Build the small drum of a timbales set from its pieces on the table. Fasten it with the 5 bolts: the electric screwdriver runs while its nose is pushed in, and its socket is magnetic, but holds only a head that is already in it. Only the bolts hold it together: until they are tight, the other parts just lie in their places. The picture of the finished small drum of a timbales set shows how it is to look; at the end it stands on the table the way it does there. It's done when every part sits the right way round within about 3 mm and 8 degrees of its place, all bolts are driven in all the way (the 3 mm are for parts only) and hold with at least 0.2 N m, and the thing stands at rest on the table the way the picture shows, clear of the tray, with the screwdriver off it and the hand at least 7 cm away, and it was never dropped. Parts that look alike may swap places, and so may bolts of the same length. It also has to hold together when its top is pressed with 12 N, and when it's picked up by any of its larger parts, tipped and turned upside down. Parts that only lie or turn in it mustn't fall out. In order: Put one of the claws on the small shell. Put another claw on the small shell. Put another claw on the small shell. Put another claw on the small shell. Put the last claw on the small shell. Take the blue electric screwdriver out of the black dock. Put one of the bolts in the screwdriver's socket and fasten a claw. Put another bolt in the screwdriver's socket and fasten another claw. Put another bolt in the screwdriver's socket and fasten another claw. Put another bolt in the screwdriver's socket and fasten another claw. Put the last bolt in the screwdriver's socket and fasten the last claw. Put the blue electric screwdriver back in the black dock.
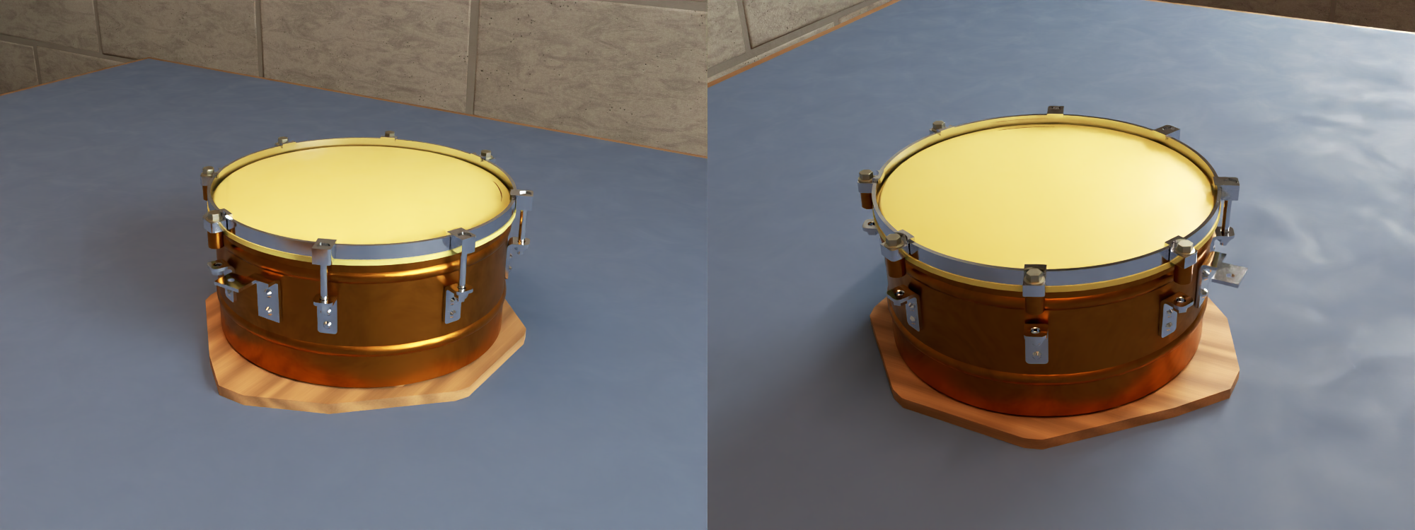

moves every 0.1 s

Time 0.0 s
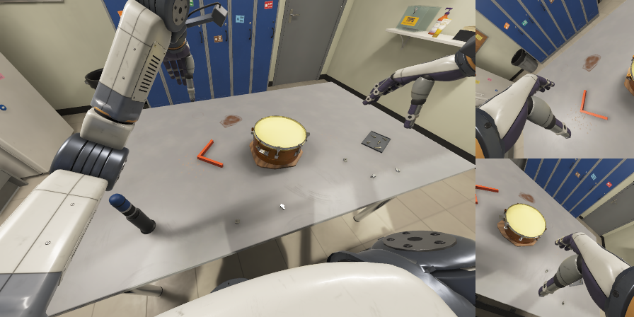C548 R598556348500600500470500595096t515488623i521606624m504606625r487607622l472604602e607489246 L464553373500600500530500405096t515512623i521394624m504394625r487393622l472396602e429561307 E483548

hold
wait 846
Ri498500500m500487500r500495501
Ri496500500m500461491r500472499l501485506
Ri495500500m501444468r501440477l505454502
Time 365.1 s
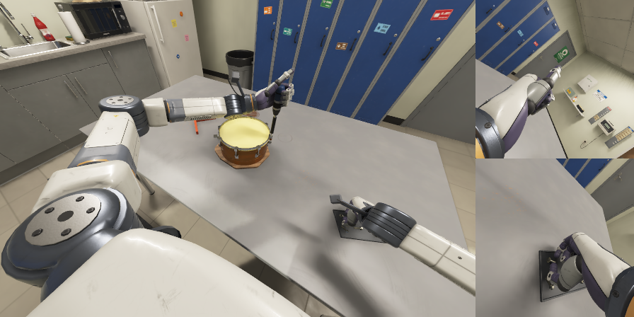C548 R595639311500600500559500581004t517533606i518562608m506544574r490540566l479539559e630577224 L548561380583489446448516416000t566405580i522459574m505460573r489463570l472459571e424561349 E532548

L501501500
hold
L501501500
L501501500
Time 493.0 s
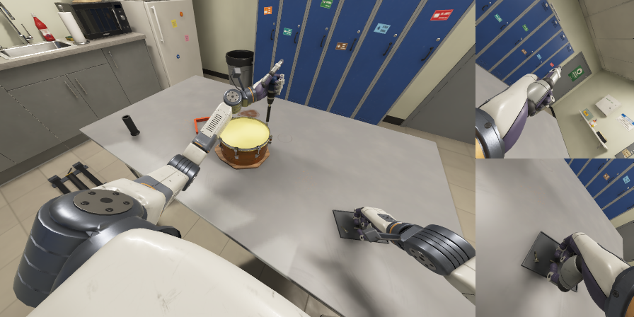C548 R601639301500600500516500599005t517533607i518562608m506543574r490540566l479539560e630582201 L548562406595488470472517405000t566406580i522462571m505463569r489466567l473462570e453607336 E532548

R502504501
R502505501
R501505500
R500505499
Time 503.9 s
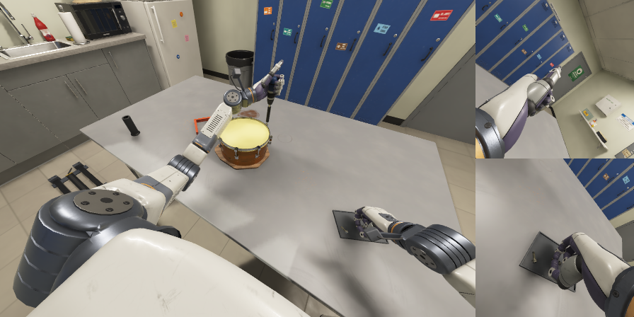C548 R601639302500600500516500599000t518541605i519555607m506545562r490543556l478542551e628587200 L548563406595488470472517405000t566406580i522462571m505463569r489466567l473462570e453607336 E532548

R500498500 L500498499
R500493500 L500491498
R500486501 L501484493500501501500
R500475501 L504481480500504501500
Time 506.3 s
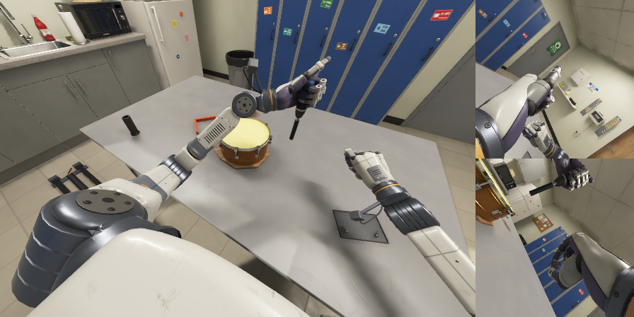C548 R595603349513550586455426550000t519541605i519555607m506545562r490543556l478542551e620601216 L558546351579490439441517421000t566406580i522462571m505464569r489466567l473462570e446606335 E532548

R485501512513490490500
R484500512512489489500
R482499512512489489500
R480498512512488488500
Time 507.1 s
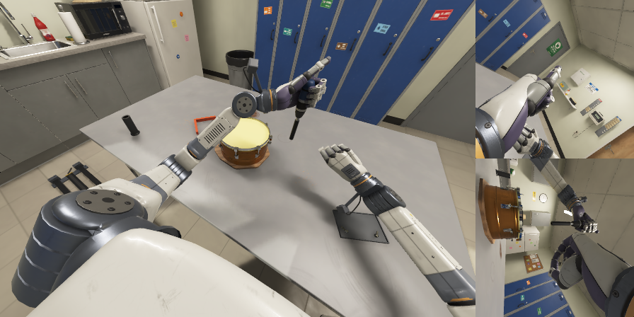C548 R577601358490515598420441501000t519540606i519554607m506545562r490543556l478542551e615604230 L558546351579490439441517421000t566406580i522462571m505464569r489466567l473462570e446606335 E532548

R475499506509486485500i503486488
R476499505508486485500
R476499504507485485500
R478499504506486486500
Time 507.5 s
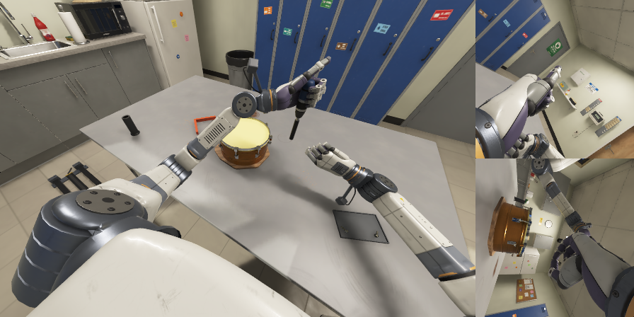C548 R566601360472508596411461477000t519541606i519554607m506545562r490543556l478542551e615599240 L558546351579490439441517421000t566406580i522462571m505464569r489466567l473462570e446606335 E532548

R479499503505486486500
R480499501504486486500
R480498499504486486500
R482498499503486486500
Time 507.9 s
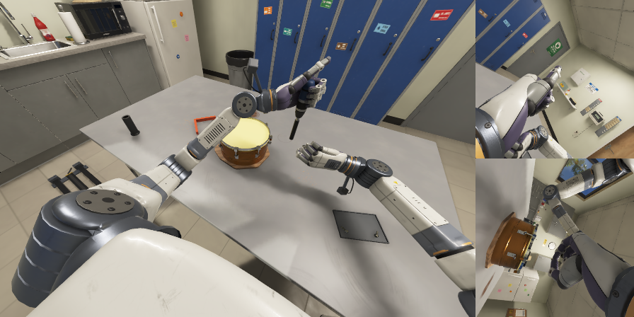C548 R556600360455509589412482457000t519541606i519554607m506545562r490543556l478542551e615592249 L558546351579490439441517421000t566406580i522462571m505464569r489466567l473462570e446606335 E532548

R483498499502486486500
R483498500501486487500
R484498501500488488500
R486497504500491492500
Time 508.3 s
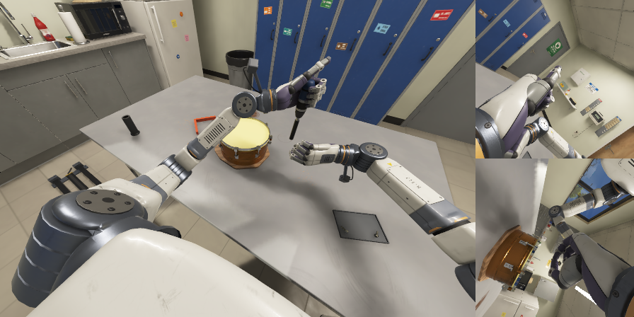C548 R549600360441517579419498441000t519541606i519554607m506545562r490543556l478542551e613584258 L558546351579490439441517421000t566406580i522462571m505464569r489466567l473462570e446606335 E532548

R488498507500495495500
R491500507
R495500505
R498500503
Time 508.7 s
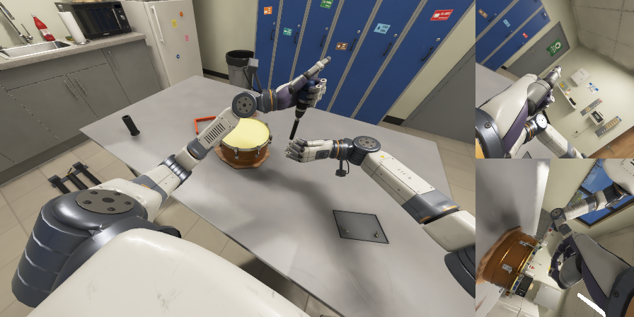C548 R546600363440519577421500438000t519541606i519554607m506545562r490543556l478542551e610581263 L558546351579490439441517421000t566406580i522462571m505464569r489466567l473462570e446606335 E532548

R499499502
hold
hold
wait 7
Ri503485488
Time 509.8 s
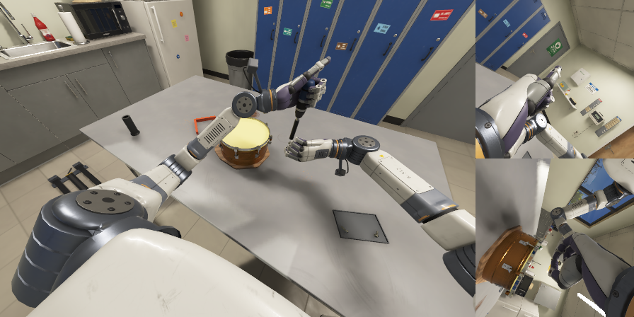C548 R546600363440519578421500439000t519541606i519554607m506545562r490543556l478542551e610581263 L558546351579490439441517421000t566406580i522462571m505464569r489466567l473462570e446606335 E532548

hold
hold
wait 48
L500501500
L500502500
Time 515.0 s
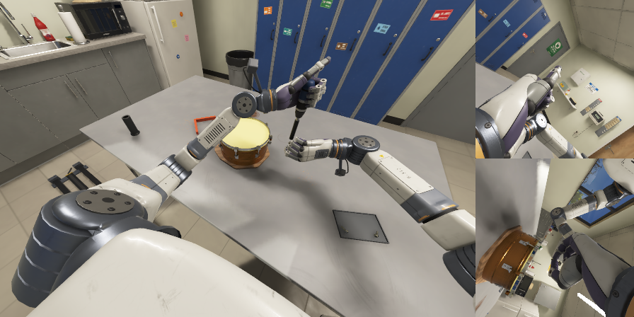C548 R546600363440519578421500439000t519541606i519554607m507545562r490543556l478542551e610581263 L558546351579490439441517421000t566406580i522462571m505464569r489466567l473462570e445607335 E532548

L500503500
L500503500
L500503500
L500503500
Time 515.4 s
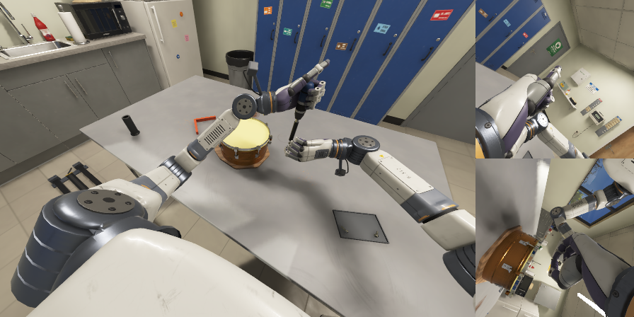C548 R546600363440519578421500439000t519541606i519554607m507545562r490543556l478542551e610581263 L558548351579490439441517421000t566406580i522462571m505464569r489466567l473462570e445607335 E532548

L500503499
L500503499
L500502499
L500502500
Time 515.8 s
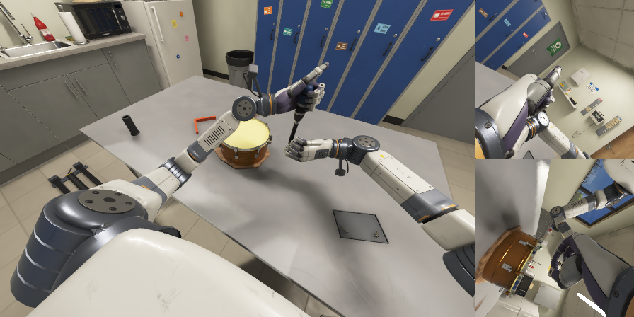C548 R546600363440519578421500439000t519541606i519554607m506545562r490543556l478542551e610581263 L558549351579490439441517421000t566406580i522462571m505464569r489466567l473462570e445608334 E532548

L500502500
L500502500
hold
hold
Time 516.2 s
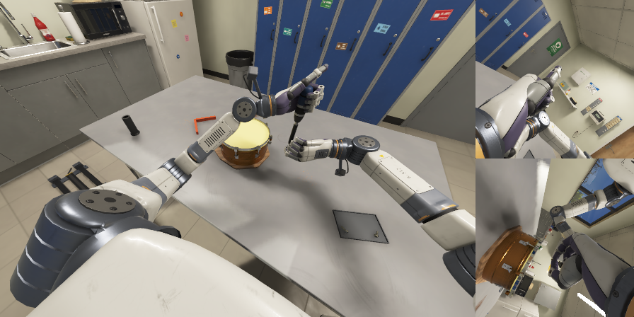C548 R546600363440519578421500439000t519540606i519554607m507545562r490543556l478542551e610581263 L558550351579490439441517421000t566406580i522462571m505464569r489466567l473462570e445609334 E532548

hold
Rt501511494
hold
L501499500
hold
L500500501m500498494
L499500500
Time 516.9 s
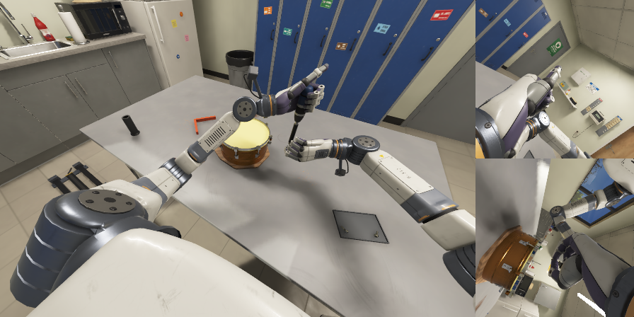C548 R546600363440519578421500439000t519540606i519554607m506545562r490543556l478542551e609581263 L559550352579490439441517421000t566406580i522462571m505464569r489466567l473462570e445609334 E532548

L498500499
L499500498r500498495
L501500499
L501500500
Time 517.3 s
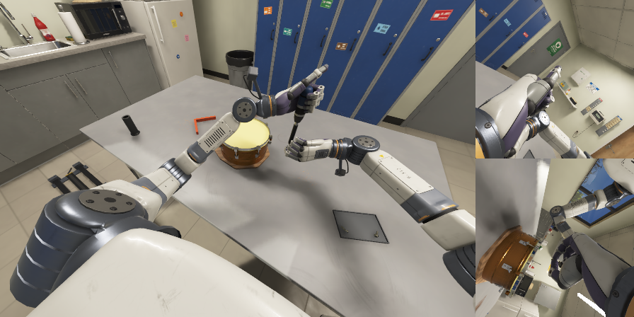C548 R546600363440519578421500439000t519540606i519554607m506545562r490543556l478542551e610581263 L559550351579490439441517421000t566406580i522462571m505464569r489466567l473462570e445609333 E532548

L500500501
hold
L499500500
hold
L500501500
hold
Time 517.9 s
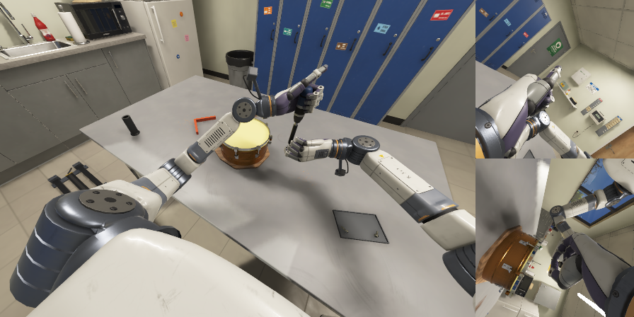C548 R546600363440519578421500439000t519540606i519554607m507545562r490543556l478542551e609581263 L558551351579490440441516421000t566406580i522462571m505464569r489466567l473462570e445609333 E532548

hold
hold
hold
Ri504485487
hold
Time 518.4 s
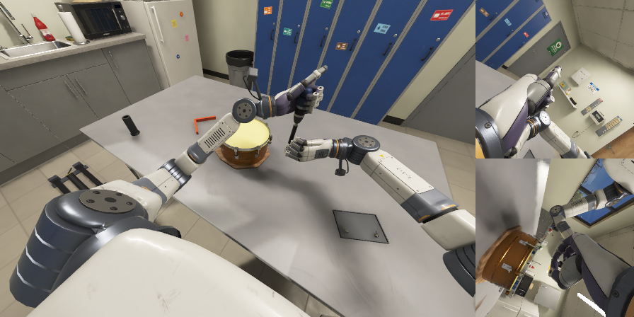C548 R546600363440519578421500439000t518540606i519554607m507545562r490543556l478542551e610581263 L558551351579490440441516421000t566406580i522462571m505464569r489466567l473462570e445609333 E532548

hold
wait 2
Rt500510495i503486489
Rt500505498i501493496
Rt500499500i500501500
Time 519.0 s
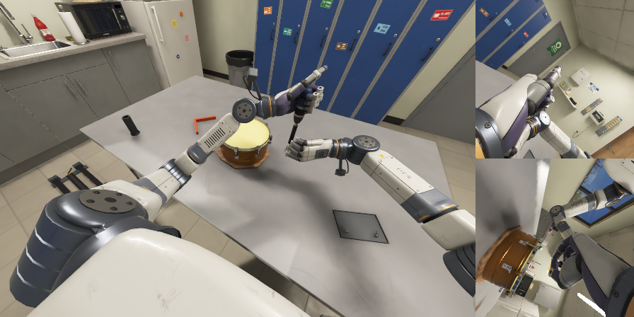C548 R546600363440519578421500439000t518540606i519554607m507545562r490543556l478542551e610581263 L558551351579490440441516421000t566406580i522462571m505464569r489466567l473462570e445609333 E532548

Rt500497500i500503500
Rt500495500i499505500
Rt500489502i499509500m500499504r500498502l500499502
Rt500491502m500499506r500498506l500499503
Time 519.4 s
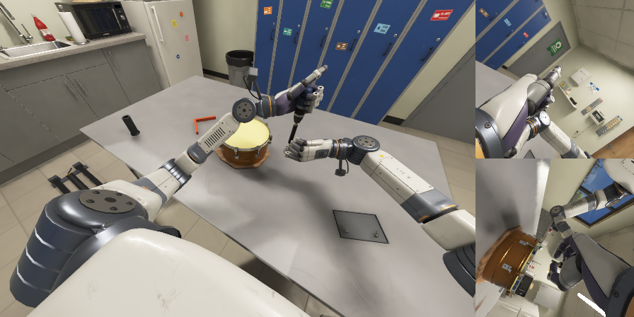C548 R546600363440519577421500439006t518532607i518562607m506544565r490541557l478541552e610581263 L558551351579490440441517421000t566406580i522462570m505464569r489466567l473462570e445609333 E532548

Ri499505500m500500506r500500505l501497504
Rt499499499m500500506r500500503l501499505
Rm500500505r500500502
Rm500499504r500500502l500500503
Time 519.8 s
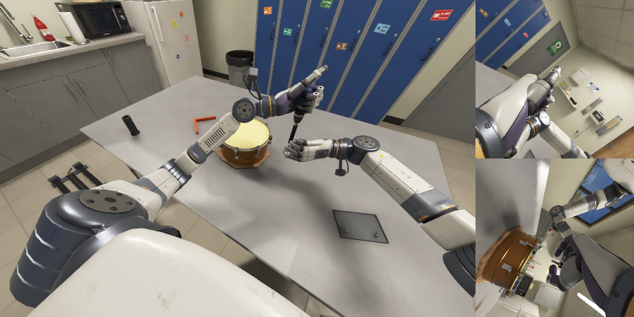C548 R546600363440519578421500439010t517529606i518565607m507544572r490541562l479539558e610581263 L558551351579490439441517421000t566406580i522462570m505464569r489466567l473462570e445609333 E532548

Rm500500502r500500502
Rm500500501r500500502l500500502
Rr500500502l500500501
Rm500500501
Rr500499501
Rr500499501
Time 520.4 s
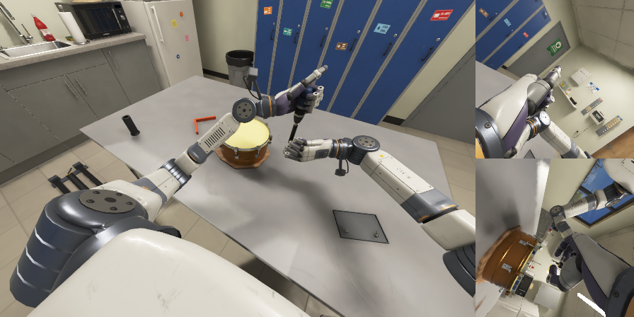C548 R546600363440519577421500439010t517529606i518565607m507543574r490540566l479539560e610581263 L558551351579490439441517421000t566406580i522462570m505464569r489466567l473462570e445609333 E532548

hold
hold
hold
hold
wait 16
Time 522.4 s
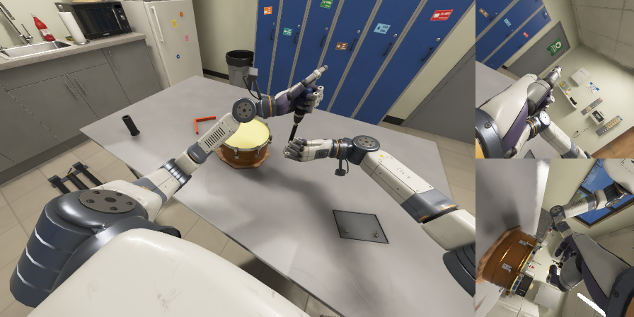C548 R546600363440519578421500439010t517529606i518565607m507543574r490540566l479539560e610581263 L558551351579490439441517421000t566406580i522462570m505464569r489466567l473462570e445609333 E532548

hold
hold
hold
hold
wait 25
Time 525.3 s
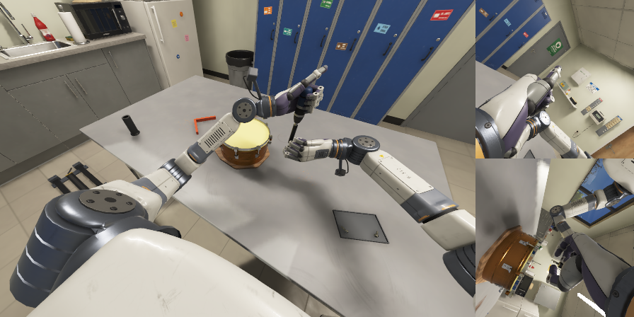C548 R546600363440519578421500439010t517529606i518565607m507543574r490540566l479539560e610581263 L558551351579490439441517421000t566406580i522462570m505464569r489466567l473462570e445609333 E532548

hold
hold
hold
hold
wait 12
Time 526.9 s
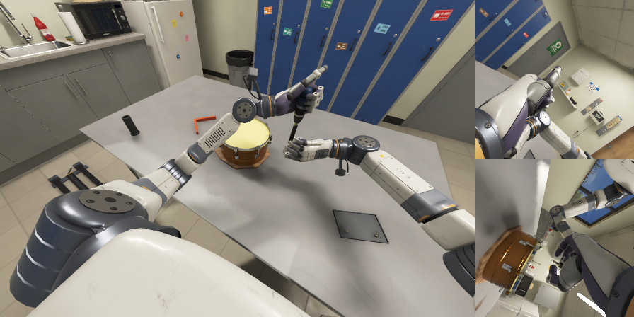C548 R546600363440519578421500439010t517529606i518565607m507543574r490540566l479539560e610581263 L558551351579490439441517421000t566406580i522462570m505464569r489466567l473462570e445609333 E532548

hold
hold
hold
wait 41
R502501497
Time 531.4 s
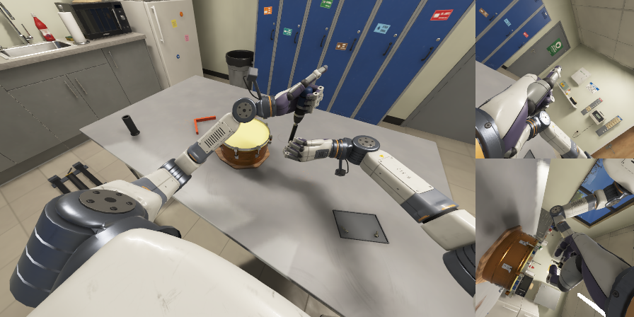C548 R546600363440519578421500439010t517529606i518565607m507543574r490540566l479539560e610581263 L558551351579490439441517421000t566406580i522462570m505464569r489466567l473462570e445609333 E532548

R505501493
R509501488 L498497503
R512501484t500502500i500498500 L496493508500499500500
R513501483t500503499i500498499 L490493520
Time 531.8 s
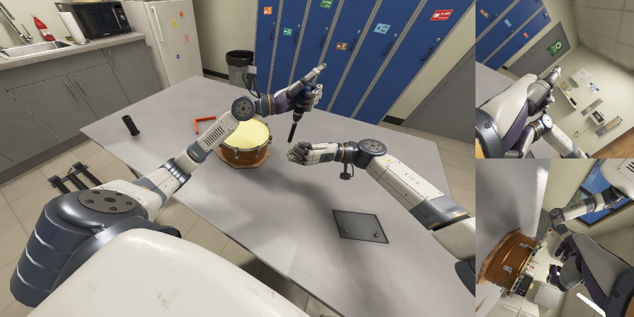C548 R549600359440519578421500439009t517530606i518565607m507543574r490540566l479539560e613582259 L558550353579490440442517420000t566406580i522462570m505464569r489466567l473462570e445608334 E532548

R511501484t501509496i501492496m500500497r500500498l500500498 L485498533500499501500
R514503481495501498500t502515493i503487493r500500497l501500497 L480501545500498501500
R519506474490502494500t502515493i503487493m500500497r500500497 L479502549
R524510468483503490500t501509497i501492498m500500497r500500497l501501497 L478502549501498500500r500498495
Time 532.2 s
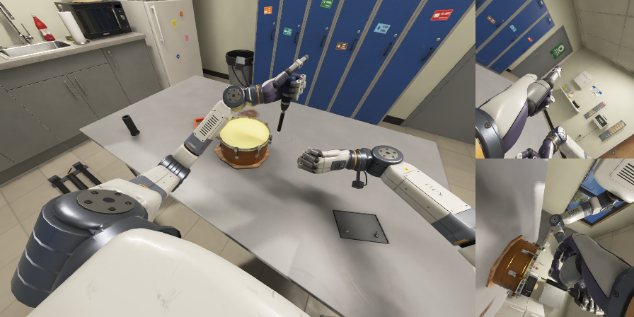C548 R556602350442527577420499440000t519542602i520554602m507544571r490540563l479539557e620580250 L550550371581490442443516419000t566406580i522462570m505464569r489466567l473462570e445606335 E532548

R525514464478504487500t499491504i498507506m500500503r500500502l500500502 L479503547501498500500
R524517464475504486500t499490504r500500502l500500502 L479504547500498501500
R523519466474504486500m500500502l500499502 L478505547500498501500
R523521466474504485500m500500501r500500502l500500502 L478506548
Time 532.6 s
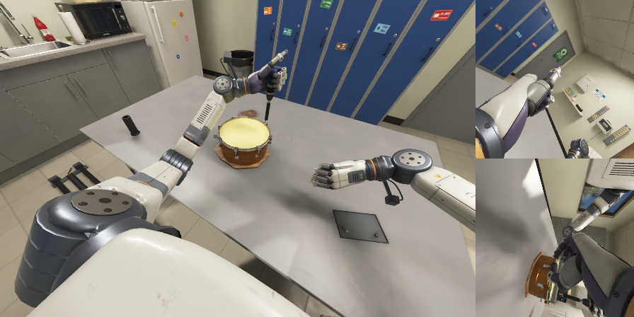C548 R567611334456562565416496446003t518534606i518560608m507543574r490540564l479539558e627568242 L541551391582490444446516418000t566405580i522462570m505464569r489466567l473462570e448602339 E532548

R524521466474504485500 L478506547500498500500
R524521468474505485500 L480506544
R524521469474505485500 L481508542500498501500
R523524470474505485500 L485508533
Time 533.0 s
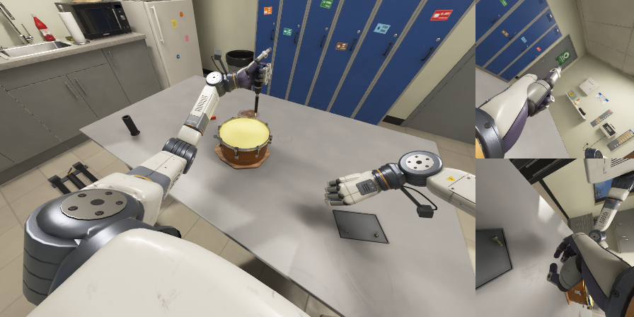C548 R578621319477590537411496454005t518533606i518561608m507543574r490540566l479539560e629558240 L532555411583490446447516417000t566405580i522462570m505464569r489466567l473462570e452594345 E532548

R522526469475504486500e497487509 L490507522
R520528470477504487500 L495506512501499500500
R518528473480504488500 L498505505
R512527481485502491500 L499505502
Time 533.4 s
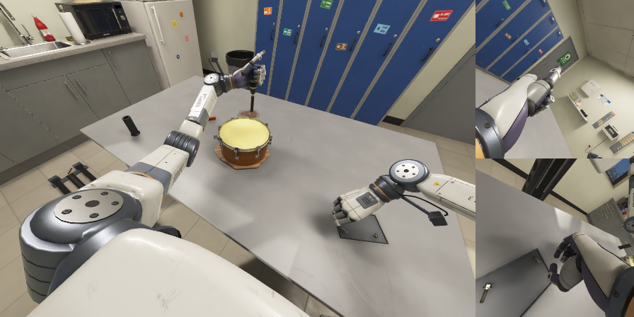C548 R588634305496600506408499461005t518533606i518561608m507543574r490540566l479539560e628556243 L529558417584490446448517416000t566405580i522462570m505464569r489466567l473462570e455590347 E532548

R505521491 L500502501500500501500
R502513497 L500501500
hold
hold
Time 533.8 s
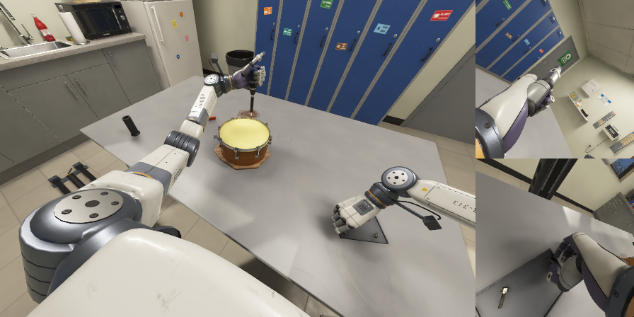C548 R589640302500600500408500462005t518533606i518561608m507543574r490540566l479539560e627558245 L529559418584490446448516416000t566405580i522462570m505464569r489466567l473462570e455590347 E532548

hold
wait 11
Lr500498495
hold
hold
